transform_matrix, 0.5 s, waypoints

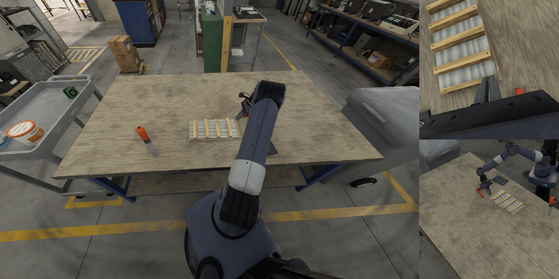R 539 -329 41, 17 47 -86, 93 -36 -2, 6. Base. Camera 9 121 688, 55 -25 -80, -42 -91 0
matrix: 0.325 0.931 0.167 0.539 0.801 -0.365 0.474 -0.329 0.502 -0.020 -0.864 0.041; gripper: 0.006
base: 0.000 0.000 0.000

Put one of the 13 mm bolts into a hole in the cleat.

matrix: 0.325 0.931 0.168 0.539 0.803 -0.365 0.472 -0.329 0.501 -0.019 -0.866 0.038; gripper: 0.000
